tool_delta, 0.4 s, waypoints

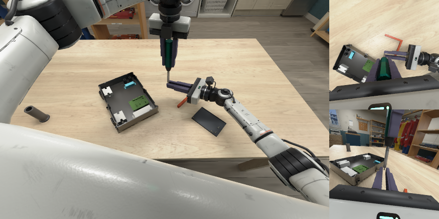R 28 460 449, -86 19 48, 49 0 87, 11. L 18 336 456, 1 100 1, 96 -1 -28, 29. Base. Camera 567, 0 84 54, 100 0 0

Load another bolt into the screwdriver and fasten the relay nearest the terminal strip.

R465478413507454474500 L518363515500500500471
